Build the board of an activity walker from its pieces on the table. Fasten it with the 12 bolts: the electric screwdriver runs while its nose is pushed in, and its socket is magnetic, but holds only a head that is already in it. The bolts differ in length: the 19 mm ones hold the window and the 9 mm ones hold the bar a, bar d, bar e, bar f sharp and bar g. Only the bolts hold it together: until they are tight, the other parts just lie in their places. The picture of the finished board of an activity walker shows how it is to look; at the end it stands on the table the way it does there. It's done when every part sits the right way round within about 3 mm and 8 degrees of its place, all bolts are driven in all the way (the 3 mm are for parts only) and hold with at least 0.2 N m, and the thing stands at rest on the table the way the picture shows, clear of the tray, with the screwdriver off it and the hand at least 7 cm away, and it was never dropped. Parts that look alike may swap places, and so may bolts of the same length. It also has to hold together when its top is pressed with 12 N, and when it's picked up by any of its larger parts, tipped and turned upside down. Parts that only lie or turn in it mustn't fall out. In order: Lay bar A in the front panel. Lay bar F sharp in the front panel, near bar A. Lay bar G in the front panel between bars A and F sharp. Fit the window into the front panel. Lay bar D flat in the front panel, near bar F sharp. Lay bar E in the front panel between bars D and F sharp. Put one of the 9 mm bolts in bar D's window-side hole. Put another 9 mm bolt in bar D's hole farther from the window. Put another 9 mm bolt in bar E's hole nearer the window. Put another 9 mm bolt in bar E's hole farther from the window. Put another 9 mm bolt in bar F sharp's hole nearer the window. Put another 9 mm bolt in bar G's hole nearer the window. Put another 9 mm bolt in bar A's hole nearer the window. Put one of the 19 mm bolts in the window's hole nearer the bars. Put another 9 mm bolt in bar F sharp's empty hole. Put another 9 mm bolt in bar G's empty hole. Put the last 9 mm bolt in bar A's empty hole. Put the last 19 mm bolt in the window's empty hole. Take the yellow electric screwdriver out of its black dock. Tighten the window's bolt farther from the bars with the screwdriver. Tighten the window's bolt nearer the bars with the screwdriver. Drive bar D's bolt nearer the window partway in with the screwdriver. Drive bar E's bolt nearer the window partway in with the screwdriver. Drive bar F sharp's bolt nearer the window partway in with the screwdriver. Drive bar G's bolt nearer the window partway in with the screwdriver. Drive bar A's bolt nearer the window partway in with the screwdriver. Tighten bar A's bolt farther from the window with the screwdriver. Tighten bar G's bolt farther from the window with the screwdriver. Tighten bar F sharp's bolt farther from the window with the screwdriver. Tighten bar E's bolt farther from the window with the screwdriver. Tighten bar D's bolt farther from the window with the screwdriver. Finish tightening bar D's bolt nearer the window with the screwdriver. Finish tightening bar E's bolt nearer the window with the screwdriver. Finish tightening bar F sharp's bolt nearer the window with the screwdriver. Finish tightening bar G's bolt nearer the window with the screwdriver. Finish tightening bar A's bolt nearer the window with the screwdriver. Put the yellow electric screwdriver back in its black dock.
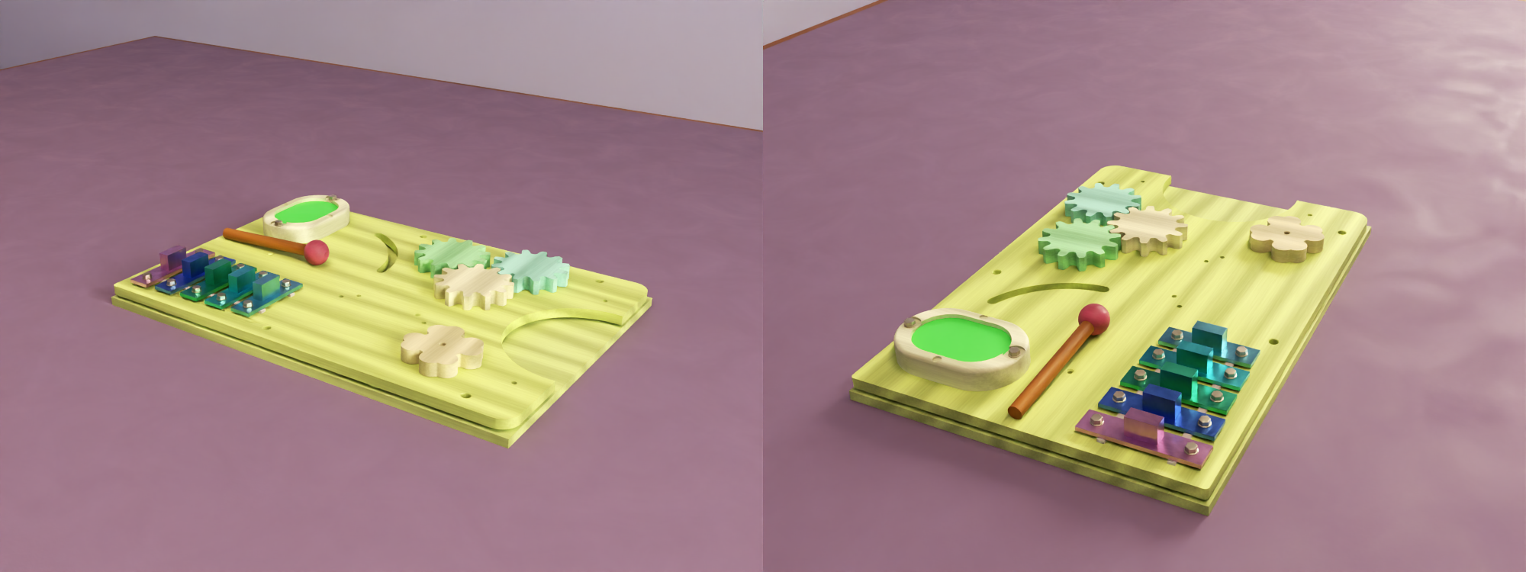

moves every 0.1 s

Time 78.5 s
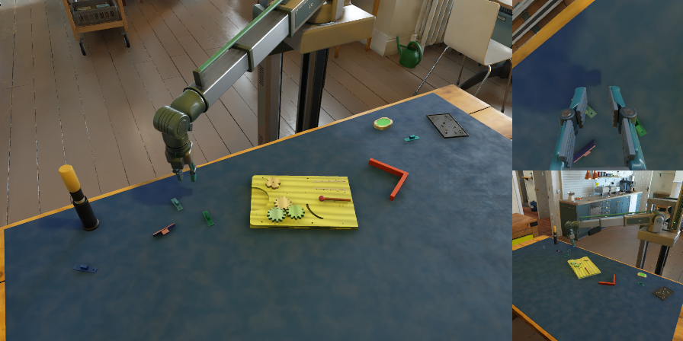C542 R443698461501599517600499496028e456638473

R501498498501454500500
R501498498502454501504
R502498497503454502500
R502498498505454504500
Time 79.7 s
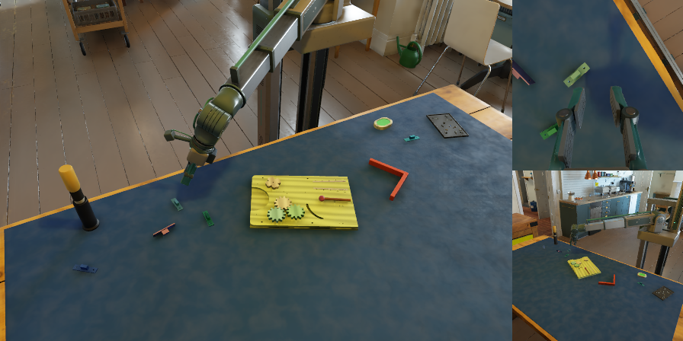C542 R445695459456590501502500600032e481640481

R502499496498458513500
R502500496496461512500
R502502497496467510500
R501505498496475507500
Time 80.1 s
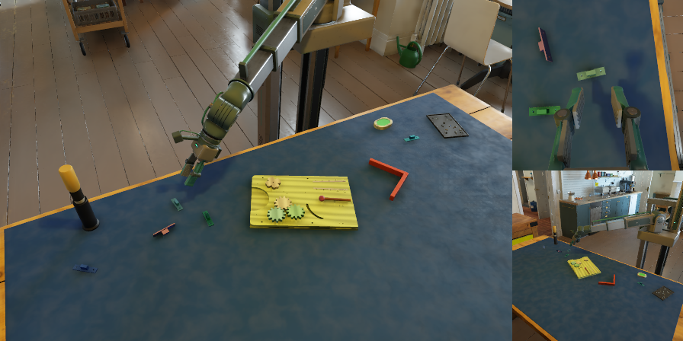C542 R445695458449582476456500590035e485643494

R500506499497484504500
R500506499498491502500
R501504499499496501504
hold
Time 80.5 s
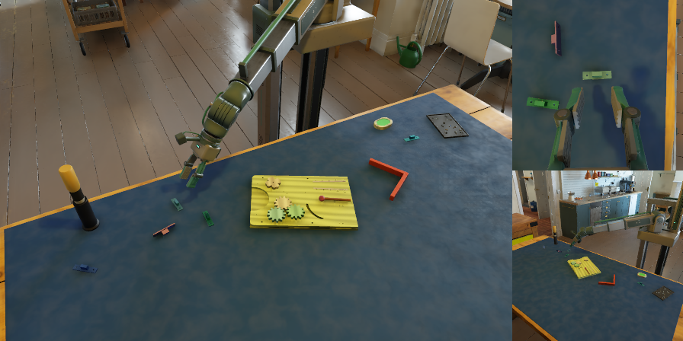C542 R445697457450580466443500582035e485646499

hold
R500500500
R500500500500500499497
hold
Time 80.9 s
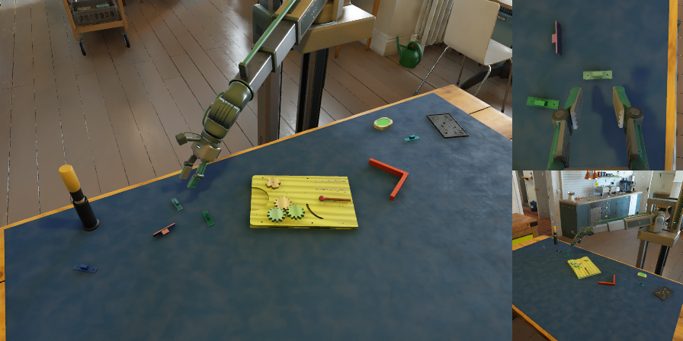C542 R446697457450580466443500582039e485646499

hold
hold
hold
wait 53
R500503500
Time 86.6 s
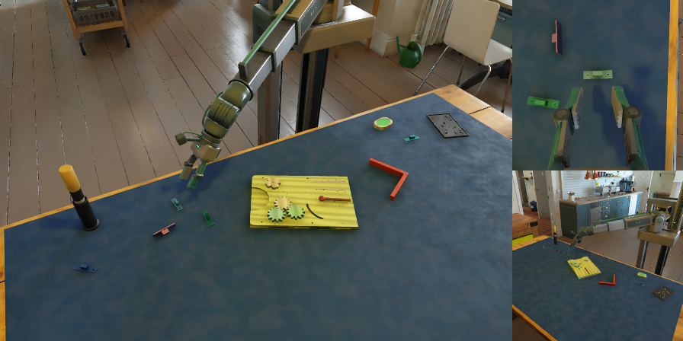C542 R446697457451580466443500582036e485646499

R500506500
R500508500
R500508499
R500506499
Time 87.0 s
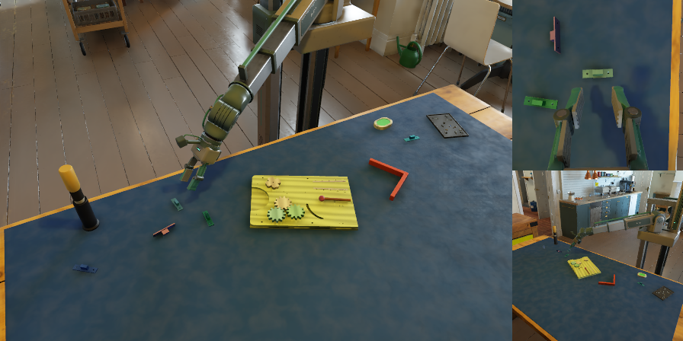C542 R446700457451580466443500582036e485648498

hold
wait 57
R500500500500500500503
R498502499500500500503
R495504496500500500495
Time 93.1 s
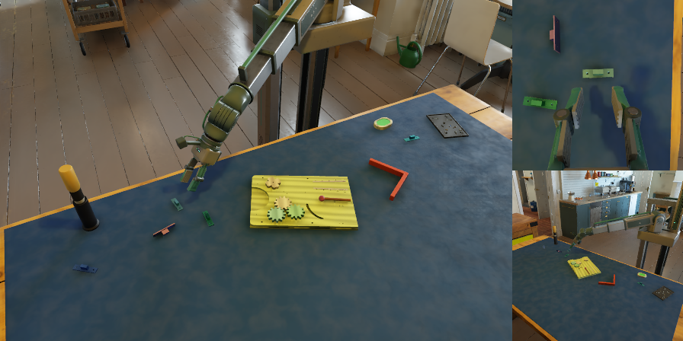C542 R446700457451580466443500582039e485649498

R488509492
R482514488500500501491
R479518487
R480520487
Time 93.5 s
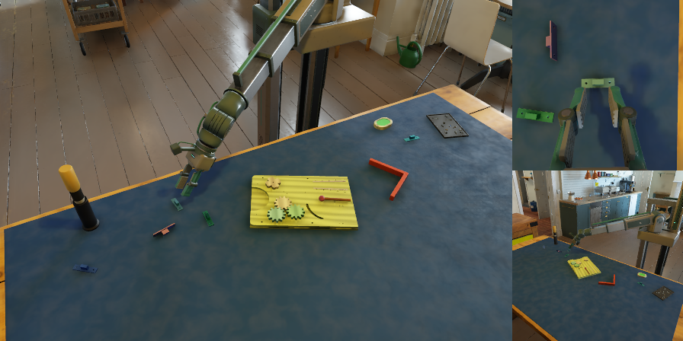C542 R441704454450580466443500582028e480653495

R484518490
R489515492
R494511495
R497507497500500500486
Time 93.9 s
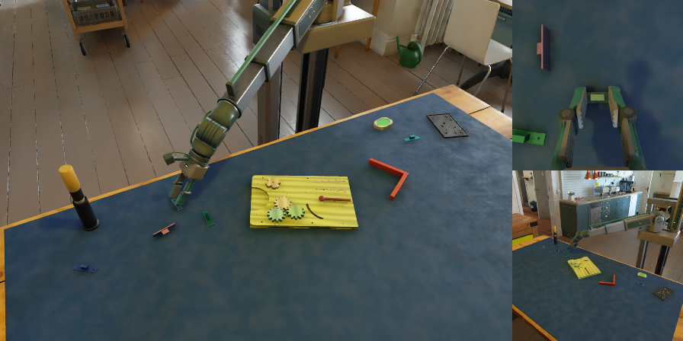C542 R436710451450580466443500582028e476658491

R498504499
R499502500
hold
hold
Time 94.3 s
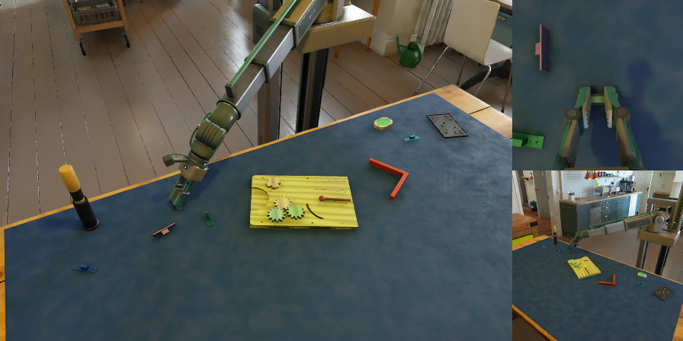C542 R436711450450579466443500582017e476659491

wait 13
R500499500
R500496500
R501489500
R504481500500501500500
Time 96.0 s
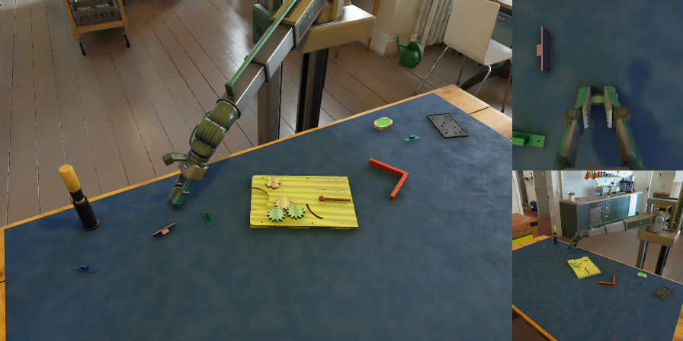C542 R436709451450580466443500582017e476658491

R511475501500502500500
R521473503500504500500
R534476505500506500500
R547482508500509500500
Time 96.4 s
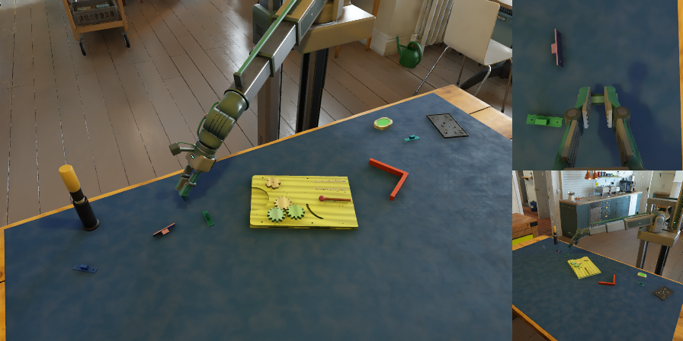C542 R443700452448580468447500585017e482650491

R557488509500510500500
R564493510500511500500
R568495511501511500500
R570496512501512500500
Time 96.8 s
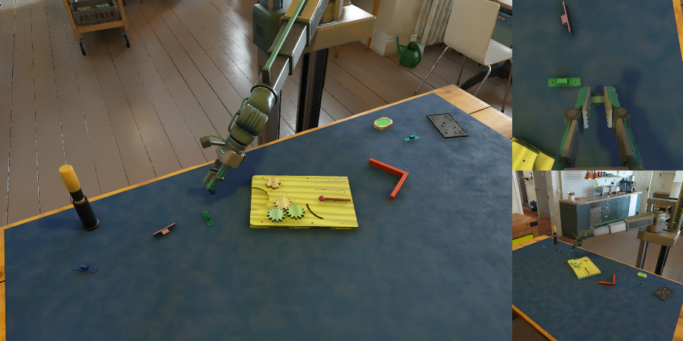C542 R465698455445580475459500591017e502647492

R569495512500512500500
R568495512500512500500
R567495512500512499500
R568494511500512499500
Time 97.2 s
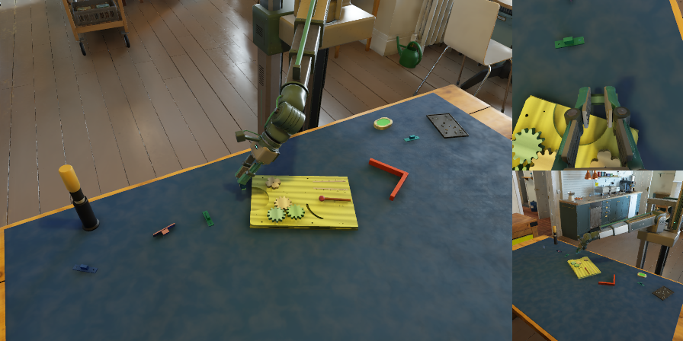C542 R489696459442580483472500596017e524645492

R569494511500512499500
R570494512500511500500
R570496513501511500500
R571497513501512500500
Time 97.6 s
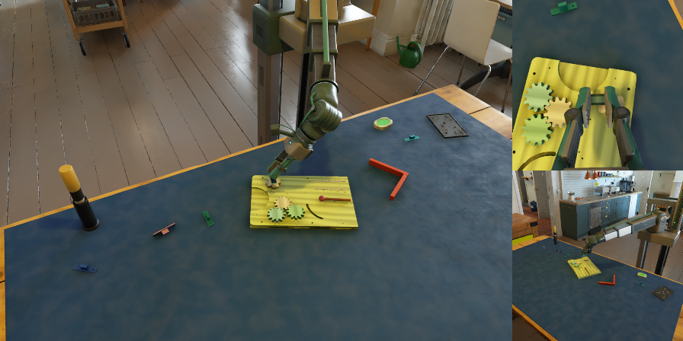C542 R509694462440579490483500599017e546643492

R570497512501512499500
R569498511500512499500
R562501510500510499500
R552506508500509500500
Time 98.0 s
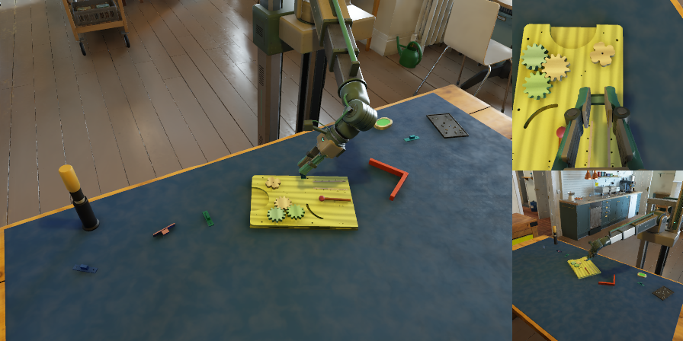C542 R535693466440580499498500600017e566642492

R538510506501507500500
R524514504
R513514502
R506512501500501499500
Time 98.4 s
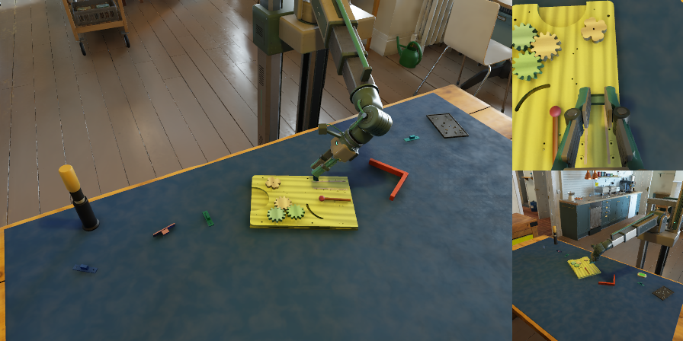C542 R543698468439579503503499600017e575646490

R502508500
hold
hold
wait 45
R501501500
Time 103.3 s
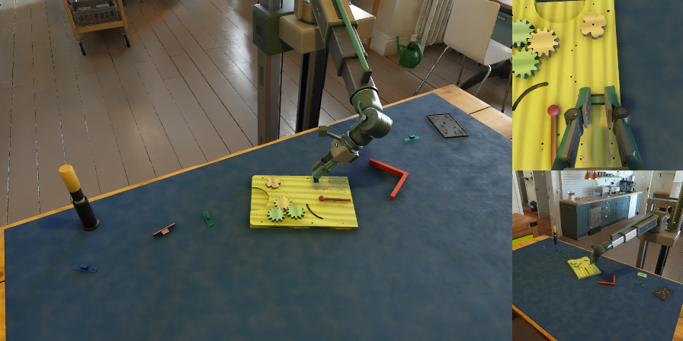C542 R544699468440580503504499600017e575648490

R501504499
R501506499
R501508498
R501508498500499500500
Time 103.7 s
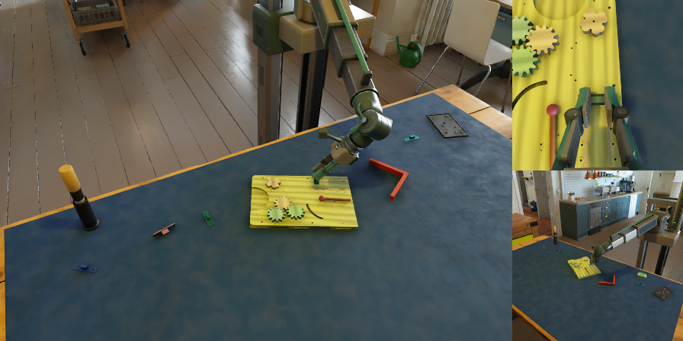C542 R544701467440580503504499600017e575649490

R502508498499499501500
R502508499
R502508499
R501508499
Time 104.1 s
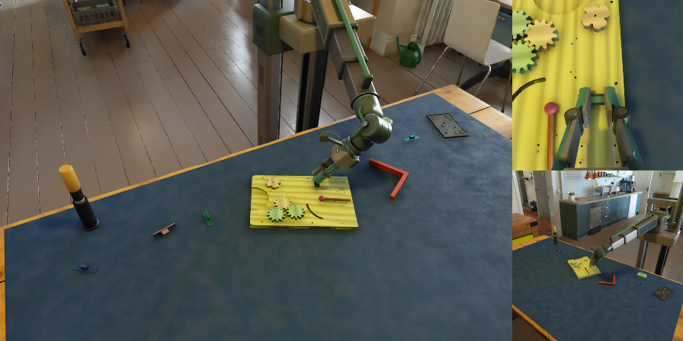C542 R545704467439579502503500600017e576652490

R501507499
R500506499
R500504500
hold
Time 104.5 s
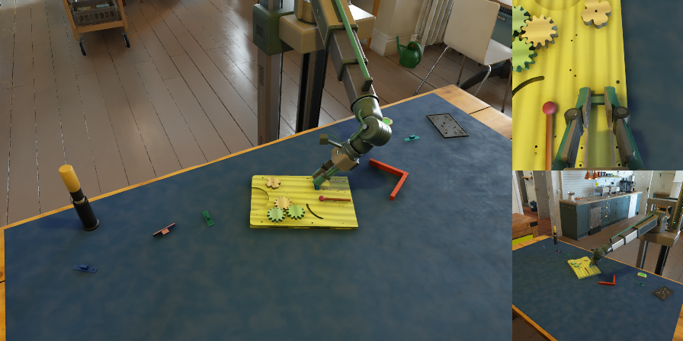C542 R545706466439579502503500600017e576654490

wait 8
R500501500
hold
R500502500
R500503500
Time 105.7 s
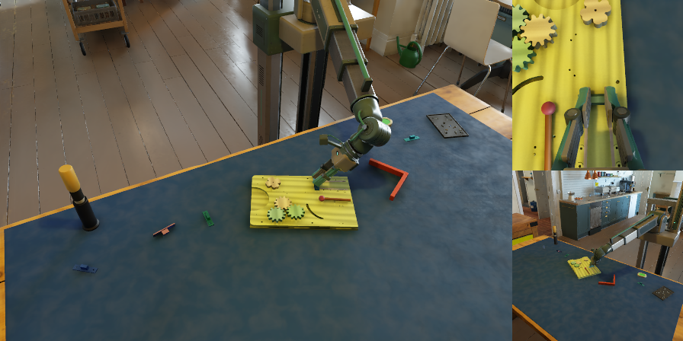C542 R545706466439579502503500600017e576654490

hold
hold
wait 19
R500500500500500500515
R500500500500500500508
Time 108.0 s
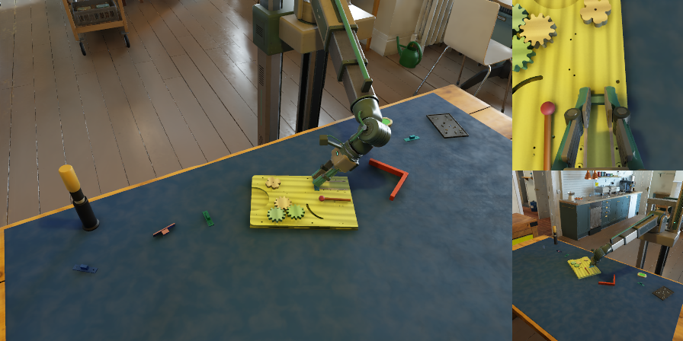C542 R545707467439579502503500600019e576654490

hold
R500500500
hold
hold
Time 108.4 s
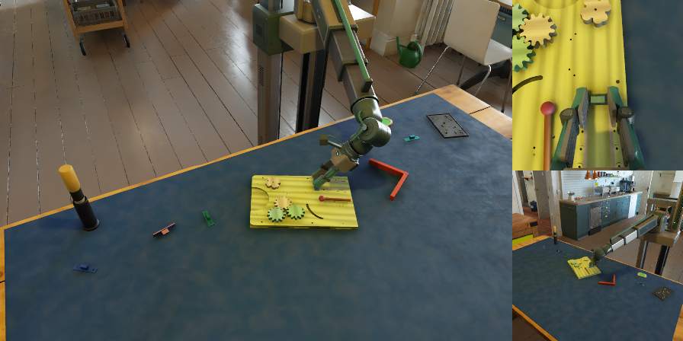C542 R545707467439579502503500600025e576654490

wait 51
R500499500
R500497500
R501494500
R500488501
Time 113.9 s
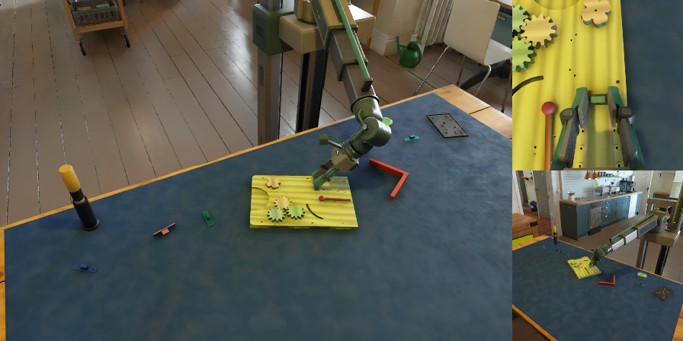C542 R545706466439579502503500600025e576654490

R500482501
R499478501
R499478500
R500481500
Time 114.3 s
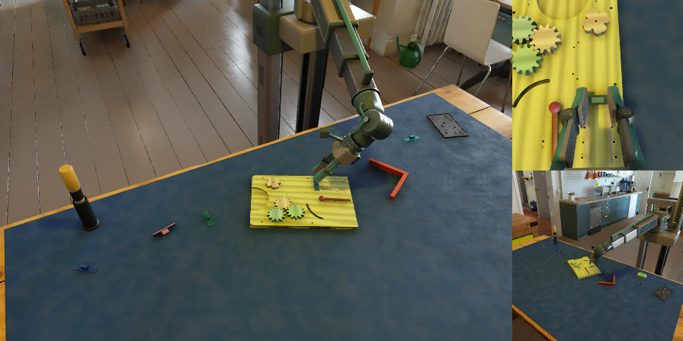C542 R545699467439579501503500600025e576648490

R500486500501500500500
hold
hold
hold
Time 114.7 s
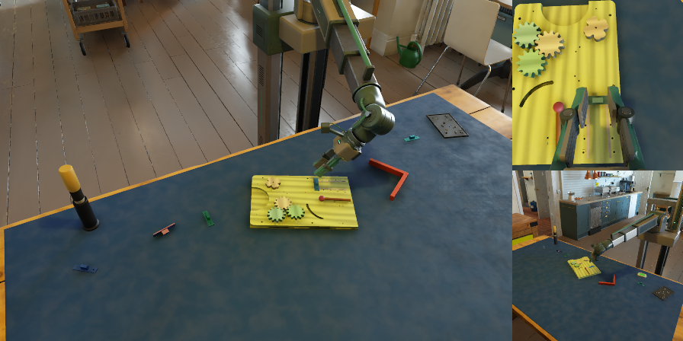C542 R545696467439579502503499600025e576645490

hold
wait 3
B500497500
B500489500
B500478500
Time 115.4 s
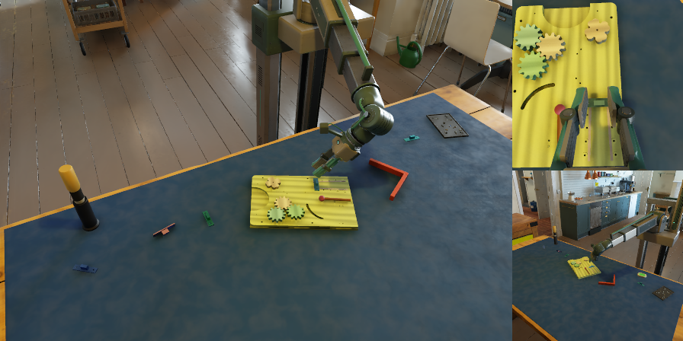C542 R543696466439579502503499600025e575645489

B500467500
B500457500
R499500500 B500448500
B500441499
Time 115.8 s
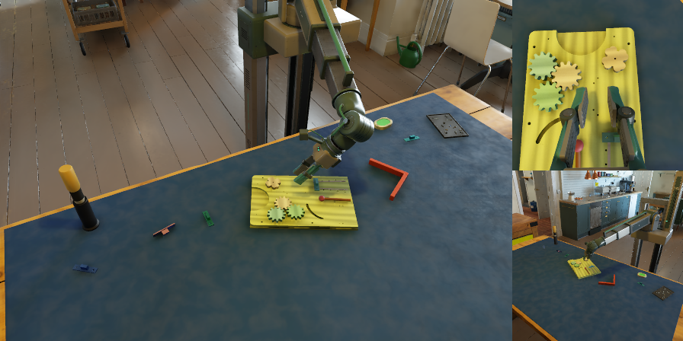C542 R529696459439579502503499600025e560645482

B500435499
B500431500
B500429500
R500500500 B500430500
